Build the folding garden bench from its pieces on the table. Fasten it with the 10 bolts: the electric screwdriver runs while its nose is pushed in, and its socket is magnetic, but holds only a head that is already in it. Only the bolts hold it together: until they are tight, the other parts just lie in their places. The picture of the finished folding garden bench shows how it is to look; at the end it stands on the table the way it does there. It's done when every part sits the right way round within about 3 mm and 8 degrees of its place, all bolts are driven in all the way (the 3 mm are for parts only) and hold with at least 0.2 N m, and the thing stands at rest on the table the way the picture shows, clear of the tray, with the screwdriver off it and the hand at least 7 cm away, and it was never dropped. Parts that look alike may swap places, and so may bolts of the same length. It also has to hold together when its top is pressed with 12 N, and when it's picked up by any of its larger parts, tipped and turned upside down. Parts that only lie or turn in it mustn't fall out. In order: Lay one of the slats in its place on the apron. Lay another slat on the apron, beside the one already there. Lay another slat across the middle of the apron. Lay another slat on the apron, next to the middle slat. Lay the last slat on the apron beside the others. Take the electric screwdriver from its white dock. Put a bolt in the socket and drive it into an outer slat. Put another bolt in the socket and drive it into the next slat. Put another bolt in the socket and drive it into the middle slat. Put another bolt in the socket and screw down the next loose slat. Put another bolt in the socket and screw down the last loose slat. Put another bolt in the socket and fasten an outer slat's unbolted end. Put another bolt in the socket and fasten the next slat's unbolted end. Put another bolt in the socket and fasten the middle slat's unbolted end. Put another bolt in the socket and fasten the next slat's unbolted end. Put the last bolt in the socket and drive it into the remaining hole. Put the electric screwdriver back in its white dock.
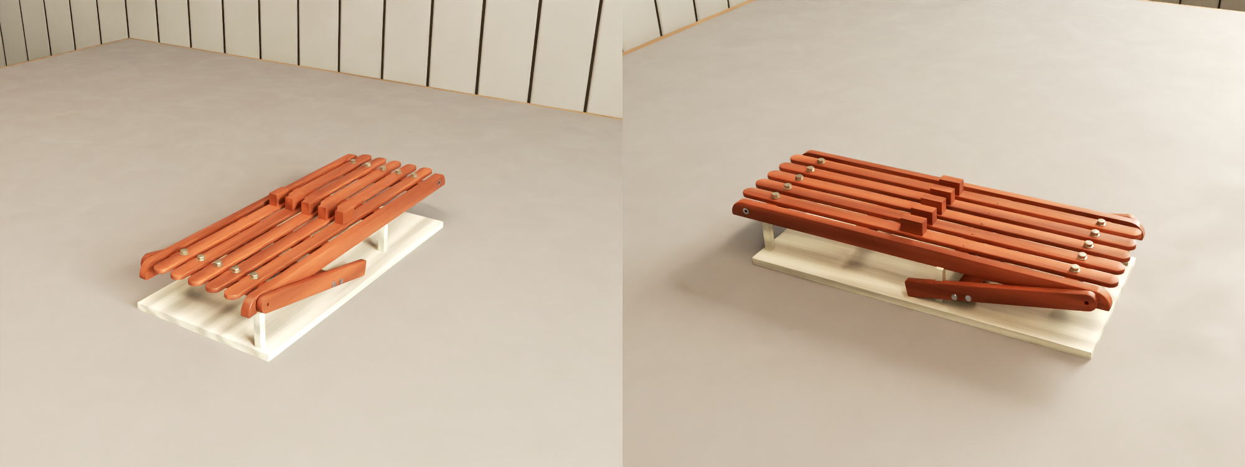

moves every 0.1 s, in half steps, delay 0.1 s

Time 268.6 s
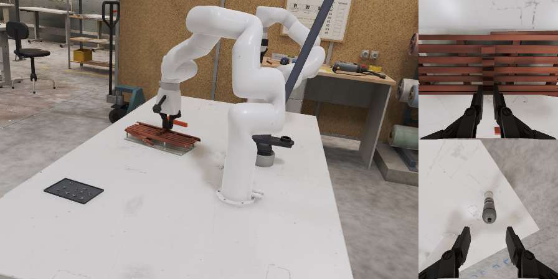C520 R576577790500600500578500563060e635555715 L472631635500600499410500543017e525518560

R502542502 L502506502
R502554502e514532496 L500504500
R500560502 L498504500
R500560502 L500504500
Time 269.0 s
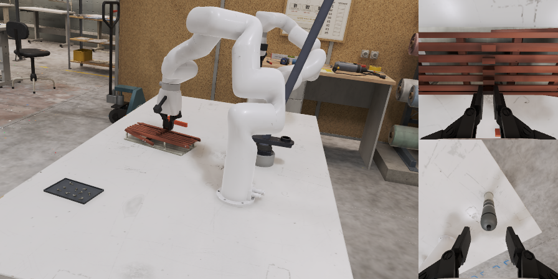C520 R576587790500600499578501563060e638561714 L472632635500600499410500543017e525518561

R500550500 L500504500
R500538500e508524497 L500502500
R500526500 L500504498
R500516500
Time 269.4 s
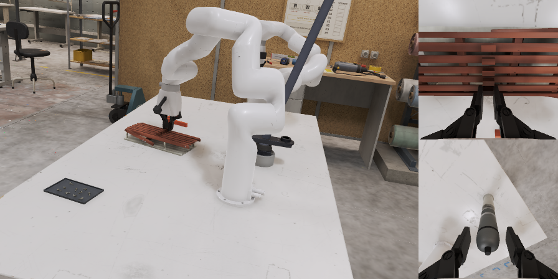C520 R576596790499600499578501563060e639566713 L472632635500600499410500543017e525518561

hold
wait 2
R500500500500500500460
hold
hold
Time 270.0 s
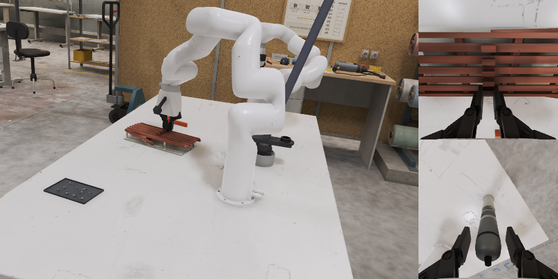C520 R576597790500600500578501563060e639566713 L472633635500600499410500543017e525518561

hold
hold
hold
hold
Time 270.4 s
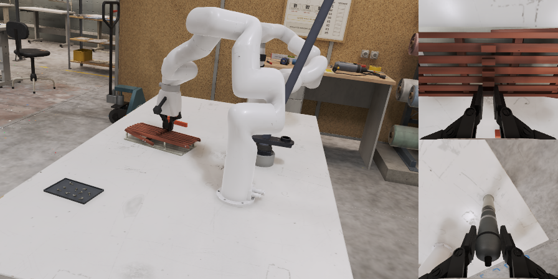C520 R576597790500600500578500563036e639566713 L472633635500600499410500543017e525518561

hold
hold
hold
hold
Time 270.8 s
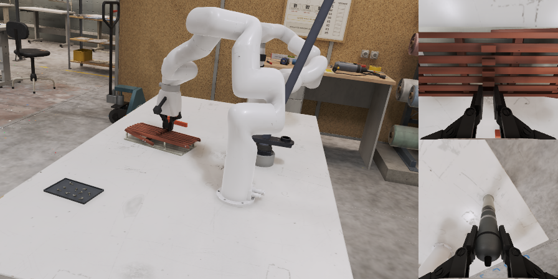C520 R576597790500600500578500563035e639566713 L472633635500600499410500543017e525518561

hold
hold
hold
hold
hold
hold
hold
hold
hold
hold
hold
hold
hold
hold
hold
hold
hold
hold
hold
hold
hold
hold
hold
hold
hold
hold
hold
hold
hold
hold
hold
hold
hold
hold
hold
hold
hold
hold
hold
hold
hold
hold
hold
hold
hold
hold
hold
hold
hold
hold
L500502500
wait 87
L500502500500500500515
L500502500500500500513
hold
hold
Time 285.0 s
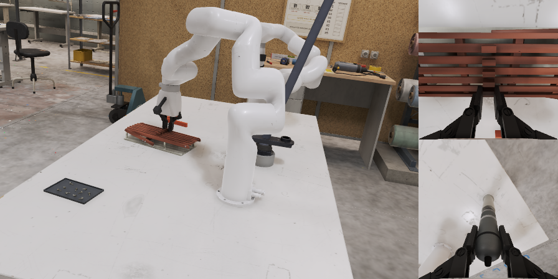C520 R576597790500600500578500563035e639566713 L472633635500600499410501543028e525519561

hold
hold
R500498500
R500494500 L500494500
R500482500 L500488500
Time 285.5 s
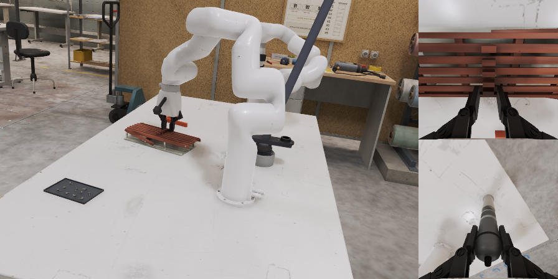C520 R576597790500600500578500563035e639566713 L472633635500600499410500543030e525518561

R500464502 L497474496500502500500
R498444502 L494462487500506500500
R500430500e485468512 L484450470502512500500
R500422500 L475456451502520498480
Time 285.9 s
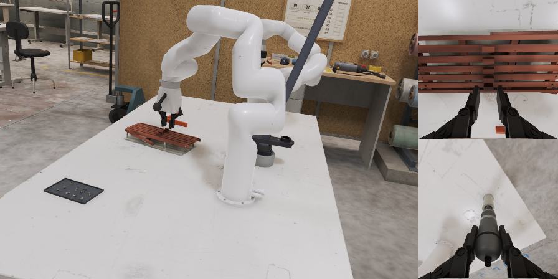C520 R576589790500600499578501563035e637560714 L471626633499600499411500546030e526515556

R500420502 L465462434504526497500
R496416499 L459470419504530497500
R494422489498500500500e477462509 L453482409503530495500
R487430476 L455488409503532495500
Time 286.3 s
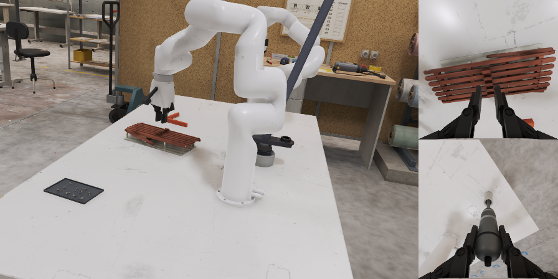C520 R576570789499600499578501563035e633552716 L462619616502600502424500565009e526511544

R474438457496498501500 L451494404503532495500
R463446438494498501500 L453496407503532495500
R455458421490496503500e493482493 L451500404501532496500
R450468412490496503500 L451502406501532496500
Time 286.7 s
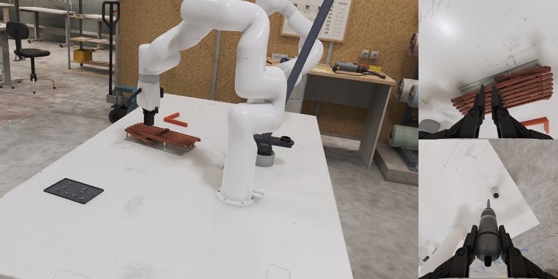C520 R569559777498600495577504564035e631546715 L452618596505600504441500581010e526509537

R445478407490498503500e499492492 L451504406503532495500
R444482403490498501500 L453506405503532495500
R449488406488498504500 L455508409501532496500
R447488404488496504500e499494492 L455510407501532494500
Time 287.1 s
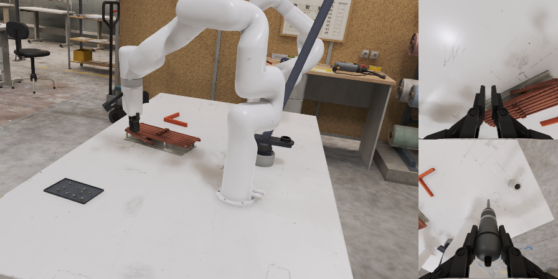C520 R559555760497599490576509565035e630544712 L443619579509599504459500591010e523510535

R444490403490496503500 L451512404501532494500
R445492405490498503500 L451512408501532496500
R445492407488498504500e495490497 L453514405499532496500
R445492405488498504500 L450514402499532496500
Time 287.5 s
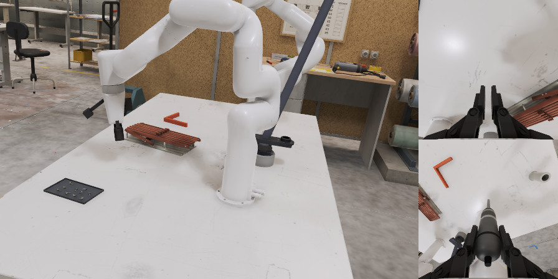C520 R546553737495598482574516566035e630542711 L432622556514599502484500599010e517512536

R445492407490496503500e492488501 L453518409499532494500
R444494403490496503500 L453522407499532494500
R444496403488498504500e488486504 L453524409499532496500
R446494402488498504500 L456530413499532496500
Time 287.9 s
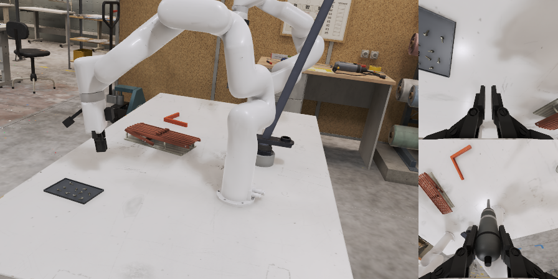C520 R536552719494597476572521566035e627538710 L423625539518598499505500600010e506516538

R447496404488498504500 L456536417499532496500e443536508
R444496403490496503500 L459542421499530496500
R445498405490496503500e477478509 L467546436499526496500
R445496405488498504500 L476546455498520498500
